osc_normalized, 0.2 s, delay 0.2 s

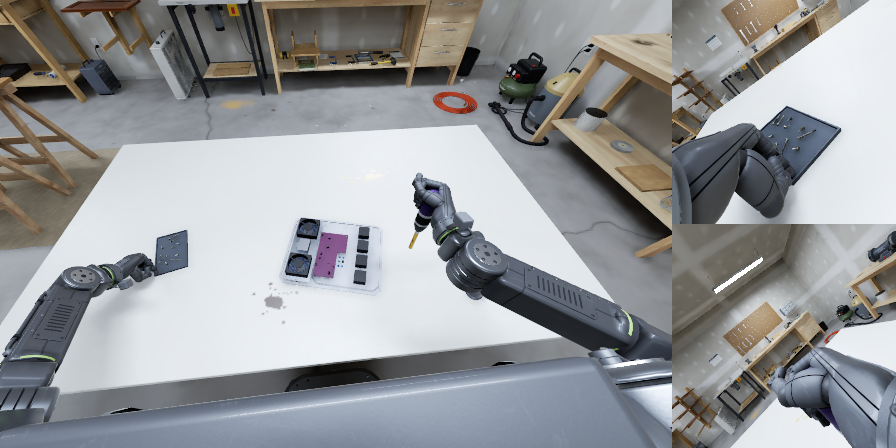R 468 -193 1095, 71 70 -9, 71 -71 3, 0, tips 32 55 85, 17 31 58, 4 29 60, -7 25 59, -19 25 59. L 491 510 775, 7 -15 -99, -100 -2 -6, 0, tips 18 -37 68, 15 -40 105, 5 -37 62, -8 -34 55, -18 -33 50. Base. Head -6 54. Camera 125 -7 1452, 58 -6 -81, -10 -99 0

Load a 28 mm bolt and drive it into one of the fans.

[-0.001, -0.002, 0.000, 0.000, 0.000, 0.000, 1.00, 0.000, 0.000, 0.000, 0.000, 0.000, 0.000, 0.000, 0.000, 0.000, 0.000, 0.000, 0.000, 0.000, 0.000, 0.000, 0.000, 0.000, -0.010, 0.000, 0.000, 0.000, 1.00, 0.000, 0.000, 0.000, 0.000, 0.000, 0.000, 0.000, 0.000, 0.000, 0.000, 0.000, 0.000, 0.000, 0.000, 0.000, 0.000, 0.000, 0.000, 0.000, 0.000]
